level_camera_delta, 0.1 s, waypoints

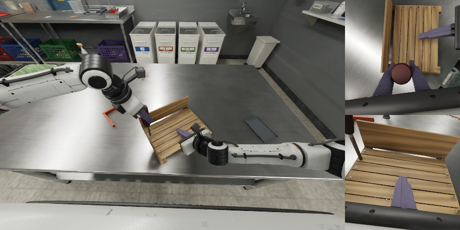R 36 517 310, -41 62 67, 85 0 52, 0. L -109 388 304, 25 94 23, 67 0 -74, 37. Base. Head 2 51. Camera 552, 0 77 63, 100 0 0

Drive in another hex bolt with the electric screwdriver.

R501505500498500499500 L500507501500498500483 B500500500 E504500
